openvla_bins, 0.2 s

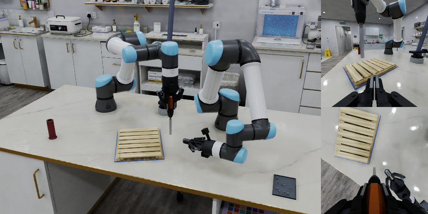R 48 -11 1507, 2 92 40, 95 -14 28, 31. L 137 173 1575, -82 -17 55, 57 -34 75, 2. Camera 905, -2 -91 -41

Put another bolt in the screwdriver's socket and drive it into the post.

156 126 124 128 128 128 64 128 128 128 128 128 128 0
